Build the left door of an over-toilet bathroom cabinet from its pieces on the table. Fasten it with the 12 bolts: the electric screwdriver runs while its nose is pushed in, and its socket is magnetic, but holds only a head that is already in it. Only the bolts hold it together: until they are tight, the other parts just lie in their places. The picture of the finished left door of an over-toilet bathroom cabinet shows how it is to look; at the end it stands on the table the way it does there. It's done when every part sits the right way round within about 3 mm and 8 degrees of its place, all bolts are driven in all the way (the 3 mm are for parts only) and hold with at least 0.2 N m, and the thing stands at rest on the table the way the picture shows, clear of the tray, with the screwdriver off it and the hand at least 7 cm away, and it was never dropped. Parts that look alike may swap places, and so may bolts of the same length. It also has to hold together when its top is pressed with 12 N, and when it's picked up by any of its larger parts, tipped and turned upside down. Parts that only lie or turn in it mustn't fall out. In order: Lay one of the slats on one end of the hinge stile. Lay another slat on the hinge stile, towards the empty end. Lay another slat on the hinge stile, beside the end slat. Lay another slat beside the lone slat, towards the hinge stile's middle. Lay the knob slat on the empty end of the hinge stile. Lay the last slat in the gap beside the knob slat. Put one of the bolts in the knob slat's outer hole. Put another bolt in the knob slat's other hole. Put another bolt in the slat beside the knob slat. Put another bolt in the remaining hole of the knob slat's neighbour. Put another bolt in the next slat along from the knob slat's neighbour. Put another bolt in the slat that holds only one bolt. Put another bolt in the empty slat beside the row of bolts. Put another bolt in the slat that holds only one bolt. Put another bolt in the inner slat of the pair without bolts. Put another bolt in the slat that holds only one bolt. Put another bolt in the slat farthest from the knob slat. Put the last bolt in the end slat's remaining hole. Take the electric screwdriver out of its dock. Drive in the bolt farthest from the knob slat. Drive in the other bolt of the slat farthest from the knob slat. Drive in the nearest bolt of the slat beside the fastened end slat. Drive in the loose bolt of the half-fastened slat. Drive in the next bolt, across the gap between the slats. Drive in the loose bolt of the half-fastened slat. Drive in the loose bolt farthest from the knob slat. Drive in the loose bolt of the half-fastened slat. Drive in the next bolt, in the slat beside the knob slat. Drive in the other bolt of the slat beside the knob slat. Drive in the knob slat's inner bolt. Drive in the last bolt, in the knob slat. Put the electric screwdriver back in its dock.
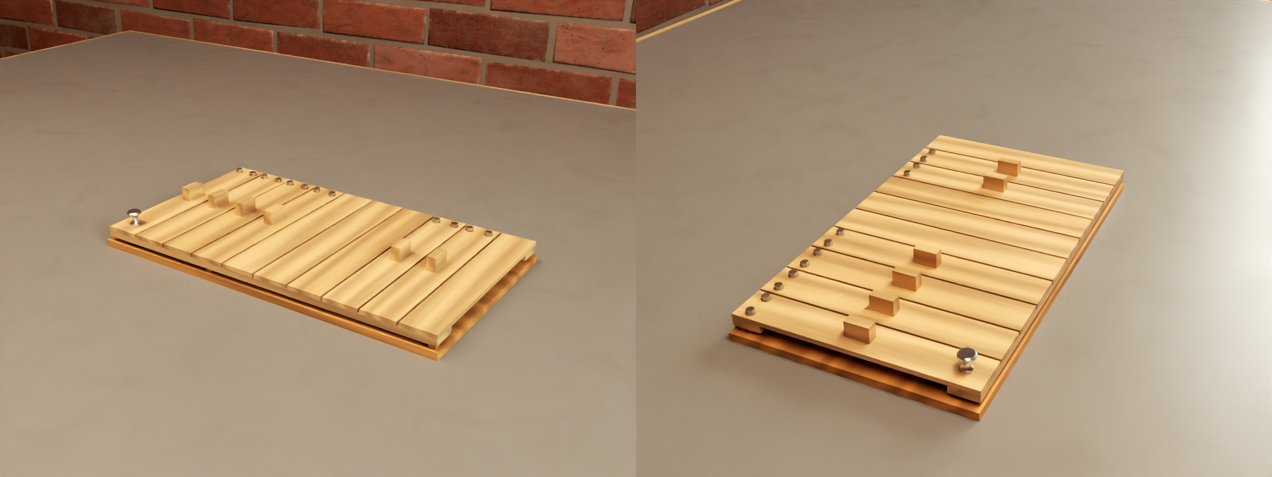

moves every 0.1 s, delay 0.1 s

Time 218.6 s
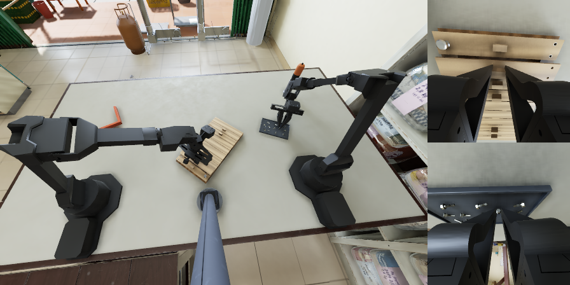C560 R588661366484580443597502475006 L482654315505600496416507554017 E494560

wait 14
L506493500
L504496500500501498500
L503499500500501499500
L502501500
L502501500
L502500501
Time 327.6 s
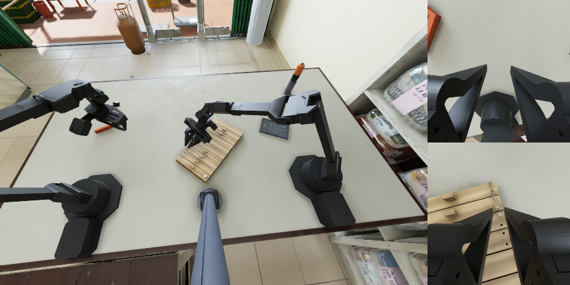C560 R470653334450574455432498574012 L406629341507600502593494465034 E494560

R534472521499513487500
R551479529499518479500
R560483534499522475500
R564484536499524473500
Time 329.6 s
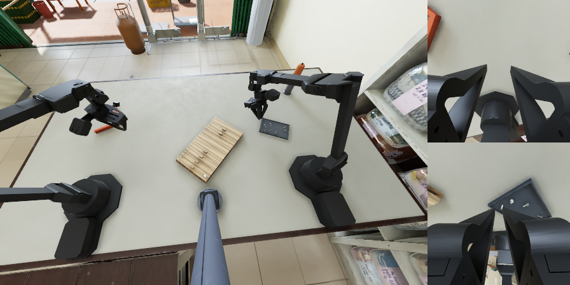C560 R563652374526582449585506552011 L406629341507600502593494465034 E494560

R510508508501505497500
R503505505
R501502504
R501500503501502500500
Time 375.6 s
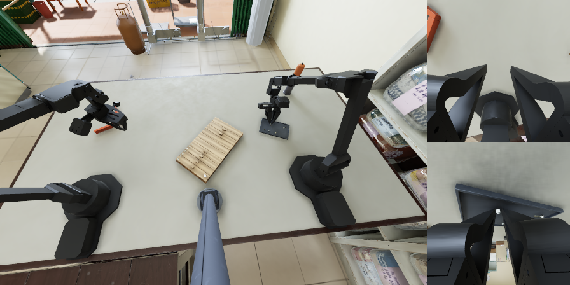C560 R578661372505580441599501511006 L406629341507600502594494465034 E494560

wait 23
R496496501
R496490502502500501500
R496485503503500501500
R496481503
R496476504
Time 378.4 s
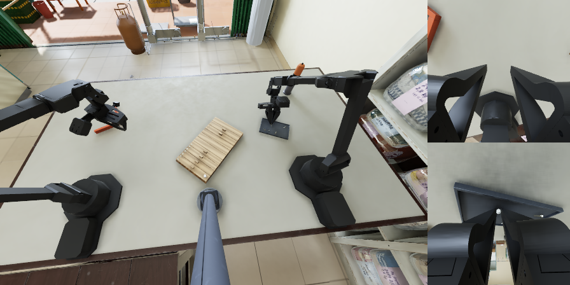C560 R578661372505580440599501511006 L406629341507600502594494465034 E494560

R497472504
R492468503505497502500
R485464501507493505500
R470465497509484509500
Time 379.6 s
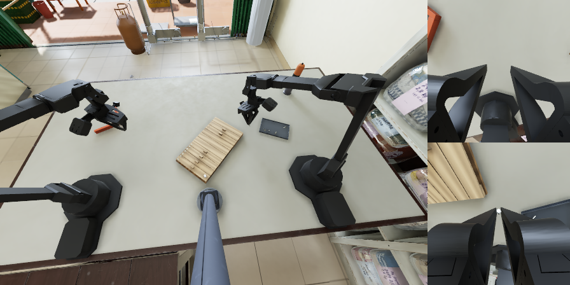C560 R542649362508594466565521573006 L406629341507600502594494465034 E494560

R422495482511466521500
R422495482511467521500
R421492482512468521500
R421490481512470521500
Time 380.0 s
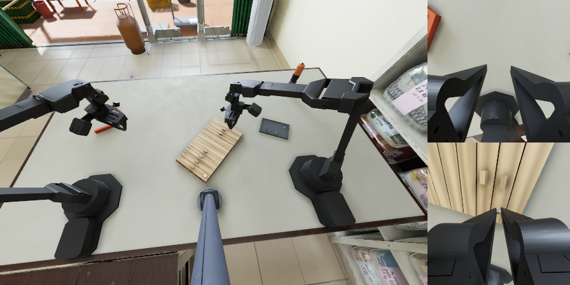C560 R519650356499598478529521593006 L406629341507600502594494465034 E494560

R421489481512470521500
R421489480512471521500
R422490480512472521500
R427493480511475520500
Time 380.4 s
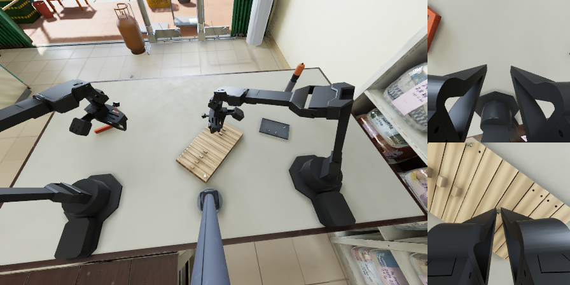C560 R497649350485598487493512599006 L406629341507600502594494465034 E494560

R434497481510478518500
R448500484507483515500
R465502489
R481502494503495507500
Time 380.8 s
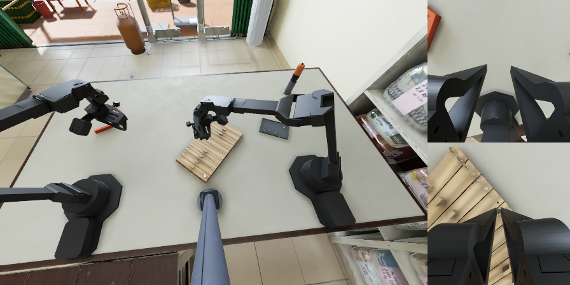C560 R479652344472596490469500595006 L406629341507600502594494465034 E494560

R491502497502498504500
R496500498
R498500497500499501500
R498497497
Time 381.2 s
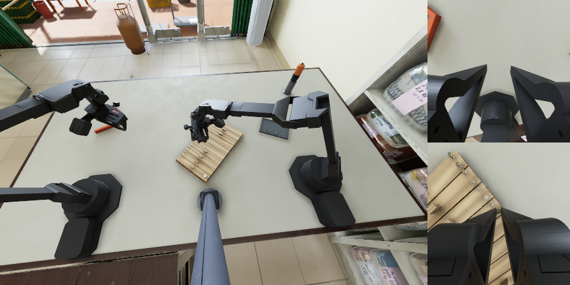C560 R476654343470595491467498594006 L406629341507600502594494465034 E494560

hold
hold
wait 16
R496494500
R497495502
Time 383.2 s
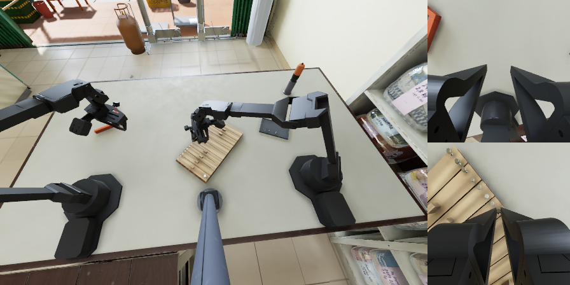C560 R477655343470595491467499594006 L406629341507600502594494465034 E494560

R497496502
R496496502501500503500
hold
R497496502
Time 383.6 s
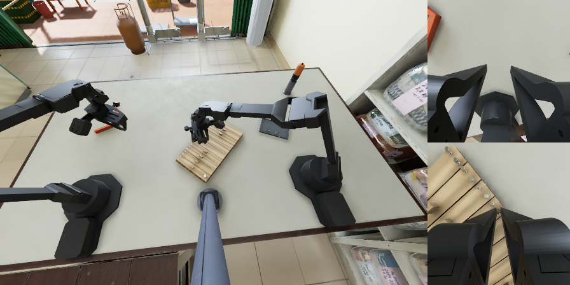C560 R476656343470595491467499594006 L406629341507600502594494465034 E494560

R498496501
R498496501
R498496501
hold
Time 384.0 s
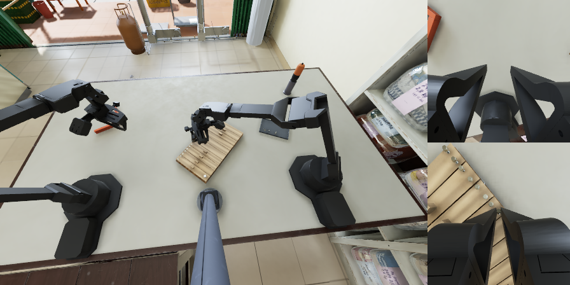C560 R476657343470595491467498594006 L406629341507600502594494465034 E494560

R498495500
R498494501500500503500
R497487503499500509500
R496482504497500515500
R497481504496500520500
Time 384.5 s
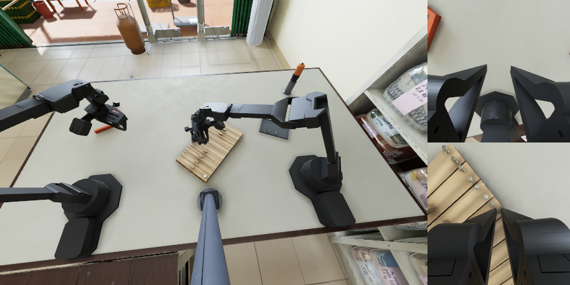C560 R476657343468594490467498594006 L406629341507600502594494465034 E494560

R497481505495501523500
R497481505495501524500
R497481505495502523500
R497481505496503520500
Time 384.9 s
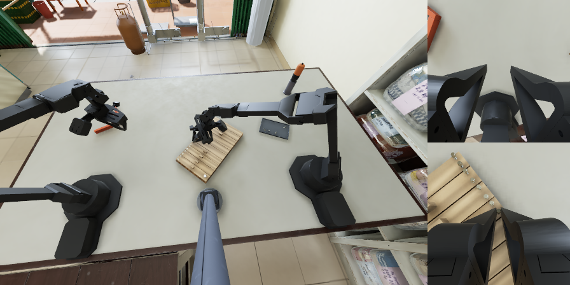C560 R477658343452586484465498594006 L406629341507600502594494465034 E494560

R496480505497503517500
hold
hold
hold
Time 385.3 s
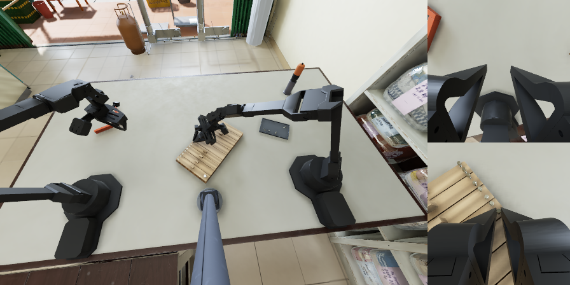C560 R477658343439577480466497594006 L406629341507600502594494465034 E494560

hold
hold
hold
hold
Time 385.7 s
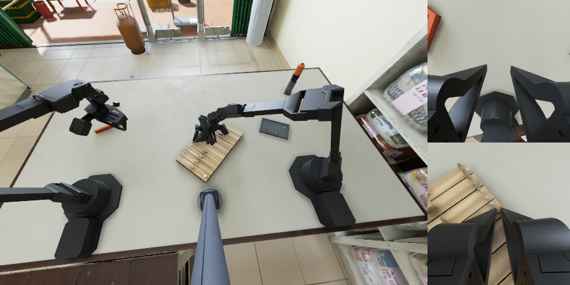C560 R477658343438576480467498594006 L406629341507600502594494465034 E494560

hold
hold
hold
hold
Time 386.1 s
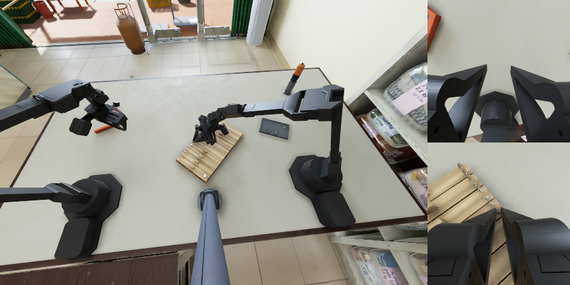C560 R477658343438576480467498594006 L406629341507600502594494465034 E494560

hold
hold
hold
hold
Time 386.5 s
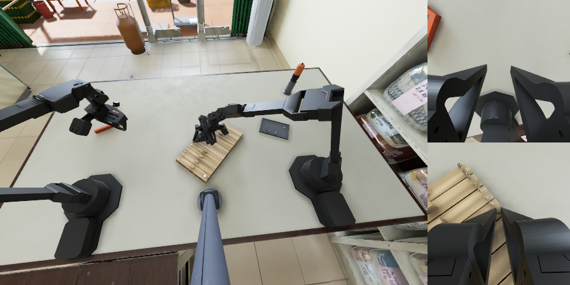C560 R477658343438576480467498594006 L406629341507600502594494465034 E494560

hold
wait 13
R497481505502501504515
R497481505502501504512
hold
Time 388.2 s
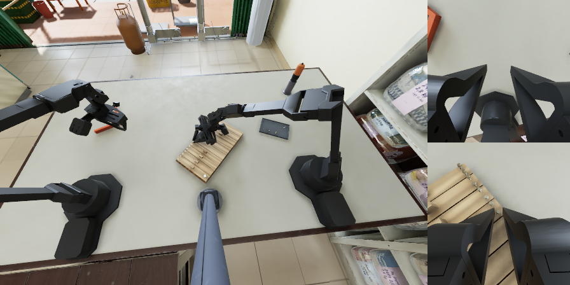C560 R477658343438576481467498595015 L406629341507600502594494465034 E494560

R497481505
hold
R495478506
R494473506502501505500
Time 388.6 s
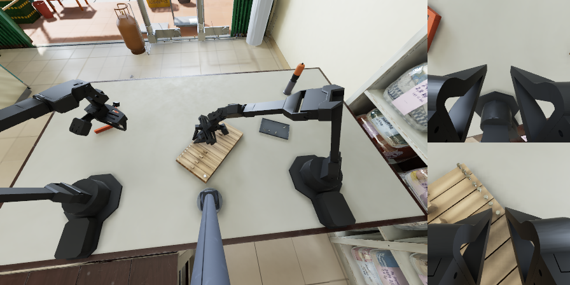C560 R477658343438576481468498595018 L406629341507600502594494465034 E494560

R493469506
R493465507
R493461507
R494457506502501505493
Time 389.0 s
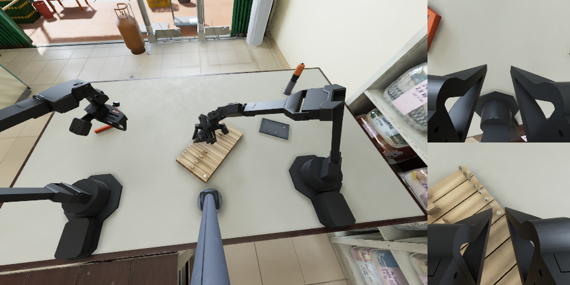C560 R477656343438576481468498595018 L406629341507600502594494465034 E494560

R503460507499504502500
R518466508494509497500
R538474512487516491500
R556481516482523486500
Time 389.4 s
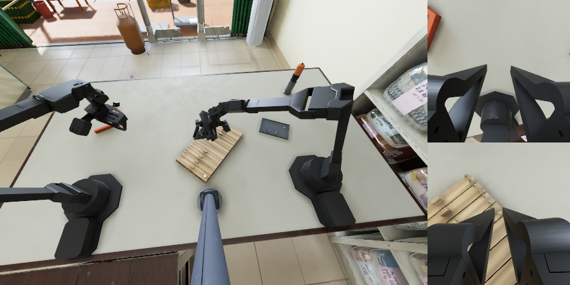C560 R479650344439577480473503596011 L406629341507600502594494465034 E494560

R568485519479528483500
R572486519478531481500
R574487518477532480500
R574488516478534480500
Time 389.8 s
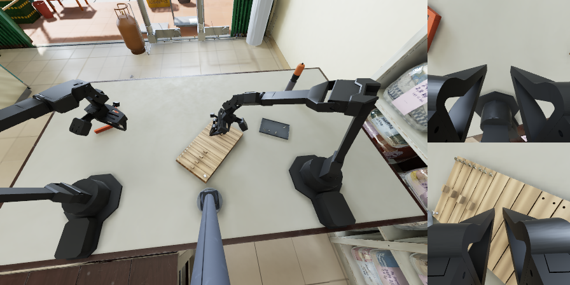C560 R500650348450584477506530595011 L406629341507600502594494465034 E494560

R574488516478535480500
R574489516479536480500
R574490515479537479500
R575491515479539479500
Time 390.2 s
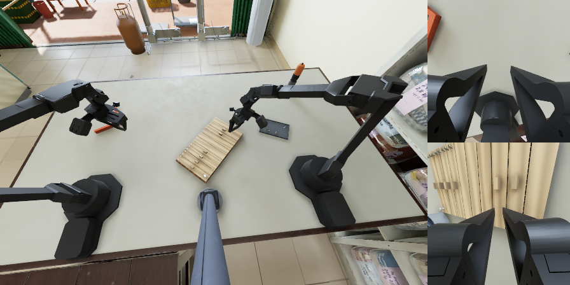C560 R523650353462588471550546573011 L406629341507600502594494465034 E494560

R576492515479541479500
R576492515478542479500
R576493515478544479500
R574493514478545479500
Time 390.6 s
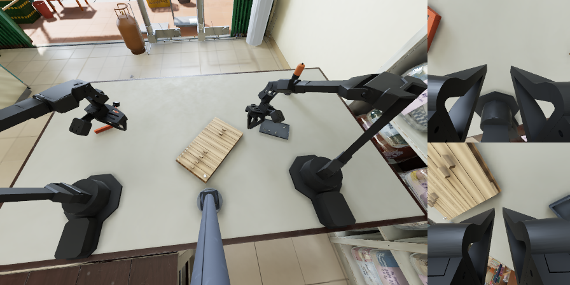C560 R547650357469588464586542530011 L406629341507600502594494465034 E494560

R573495513477546479500
R571499512476547479500
R566503512477544482500
R558509510479539485500
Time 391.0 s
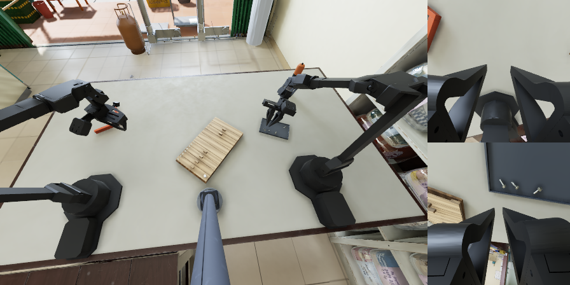C560 R570650361469585456594520473011 L406629341507600502594494465034 E494560

R543512507484528489500
R527514504491518494500
R514512502
R507509502499504499500
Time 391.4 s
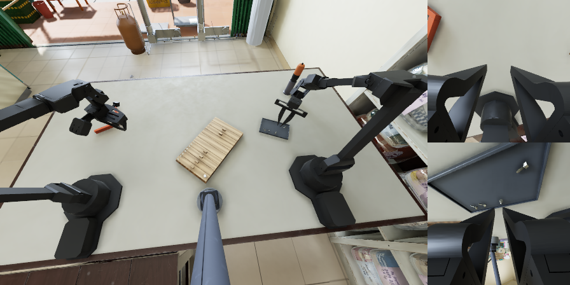C560 R583654363465581452583503444011 L406629341507600502594494465034 E494560

R503505502
hold
hold
R501499501
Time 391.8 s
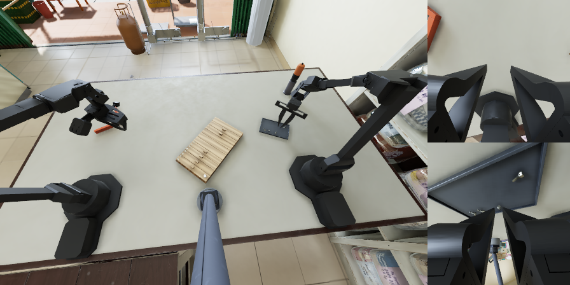C560 R584656363465581452582502442011 L406629341507600502594494465034 E494560

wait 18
R496499497501500500500
R490499492502500500500
R487502489503499501500
R486503489503498501500
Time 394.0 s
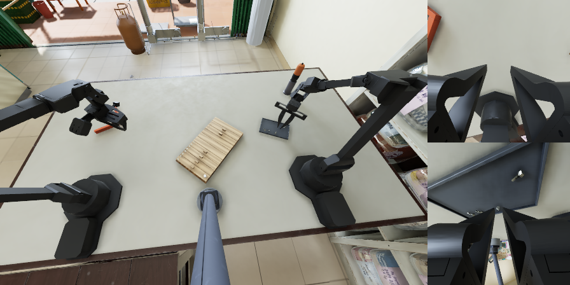C560 R584657362465580452581501442011 L406629341507600502594494465034 E494560

R490506492
R494508495501499501500
R496508497
R498506498
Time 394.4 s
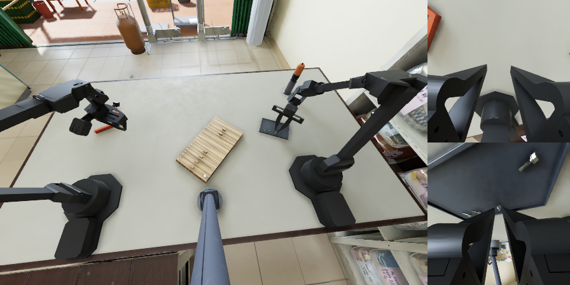C560 R581660359465581453582502443011 L406629341507600502594494465034 E494560

R498503499
hold
hold
R498500500500499501489
hold
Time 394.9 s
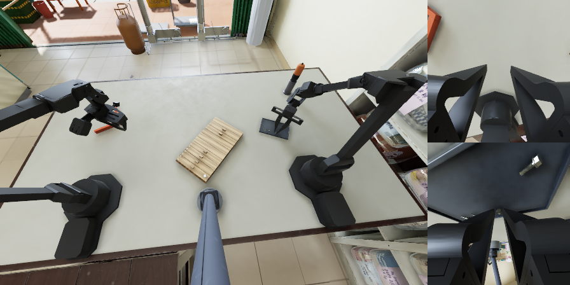C560 R581661359465581452582502443011 L406629341507600502594494465034 E494560

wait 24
R498498501
R498494502502500500500
R498490503
R498486503
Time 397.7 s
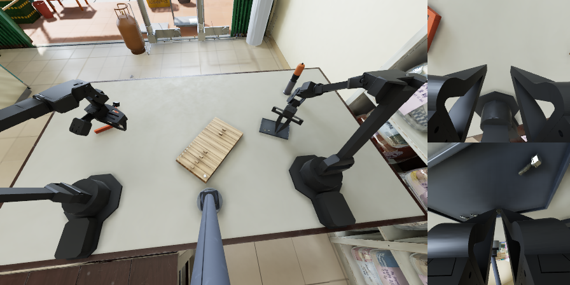C560 R581661358465580452582502443006 L406629341507600502594494465034 E494560

R498482503
R498478504
R495473506504499500500
R489469506506496499500
